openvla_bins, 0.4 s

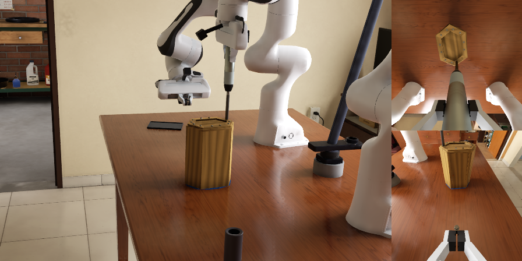R -33 -105 1864, 20 73 -65, -97 4 -25, 2. L 104 -224 1524, -4 96 29, -25 -29 92, 31. Camera 626, 3 -96 -29

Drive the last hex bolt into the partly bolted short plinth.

145 133 57 73 130 114 14 129 129 129 128 128 128 69
